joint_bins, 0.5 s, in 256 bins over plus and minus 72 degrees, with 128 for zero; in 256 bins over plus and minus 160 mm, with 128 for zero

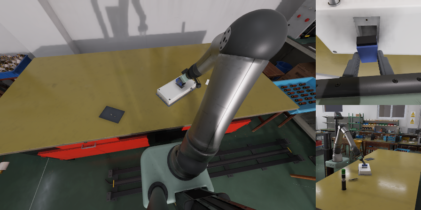R joints 28 20 7 120 56 23 78, 551 -122 99, 52 18 -84, -48 87 -11, 35. Torso joints 405. Base. Camera 2 138 643, 55 -9 -83, -16 -99 0

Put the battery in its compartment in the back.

130 130 130 128 132 126 123 57 128 128 128 128
